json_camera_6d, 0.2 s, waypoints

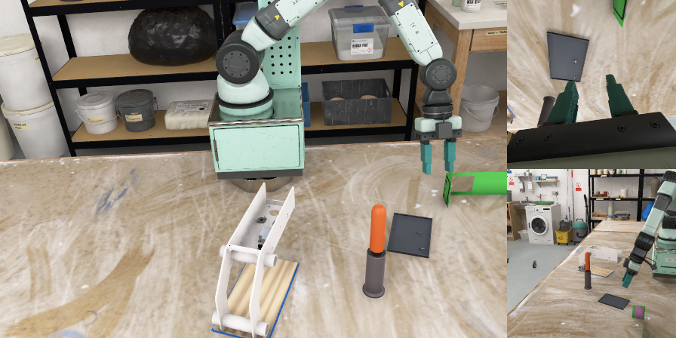R 446 -3 1175, 9 97 22, 100 -9 1, 44. Camera 1579, -8 -84 -54
{"arm": {"position": [0.446, -0.003, 1.175], "rotation": [-0.029, -0.215, 0.976, 0.996, -0.090, 0.010], "gripper": 0.044}}

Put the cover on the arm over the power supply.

{"arm": {"position": [0.473, -0.008, 1.206], "rotation": [0.031, -0.015, 0.999, 0.997, -0.065, -0.032], "gripper": 0.042}}
